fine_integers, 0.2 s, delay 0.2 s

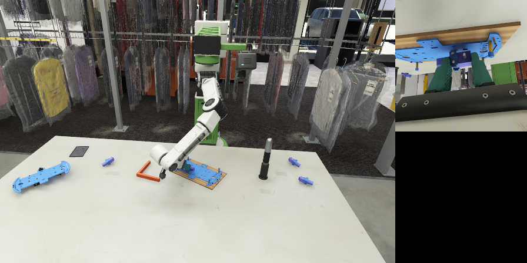R 722 -85 49, -60 42 -69, -49 -86 -10, 37. Base. Camera 1771 48 810, -88 -6 -46, -8 100 2
72230,-8495,4919,-25699,6225,10624,3740,0,0,0

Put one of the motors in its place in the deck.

72285,-8661,4266,-25275,5985,10973,2543,-4,0,-1
